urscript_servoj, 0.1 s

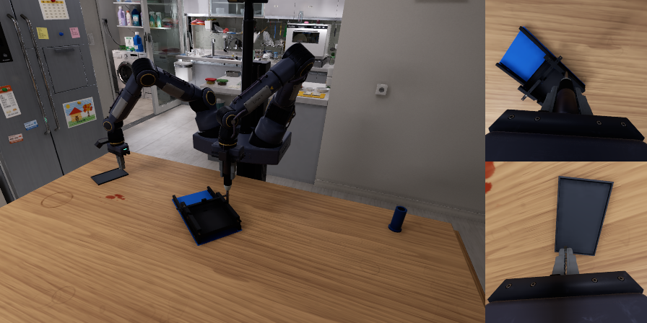R joints 9 55 -57 96 51 41 110, 367 -500 44, 1 3 -100, -21 -98 -3, 2. L joints 2 38 22 102 -41 55 44, 458 118 191, 1 0 -100, 1 100 0, 32. Torso joints 552. Base. Camera 1300 501 723, -83 -32 -46, -37 93 3
servoj([0.1556, 0.9652, -0.9943, 1.6756, 0.8863, 0.7180, 1.9188]) # right
rq_move(250) # right
servoj([0.0324, 0.6667, 0.3854, 1.7844, -0.7215, 0.9662, 0.7729]) # left
rq_move(181) # left
set_torso([0.552])
set_base([0.000, 0.000, 0.0000])

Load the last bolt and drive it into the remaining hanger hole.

servoj([0.1498, 0.8974, -0.9410, 1.6977, 0.8398, 0.8059, 1.8092]) # right
rq_move(243) # right
servoj([0.0349, 0.6730, 0.3836, 1.7854, -0.7216, 0.9629, 0.7721]) # left
rq_move(204) # left
set_base([0.000, 0.000, 0.0001])
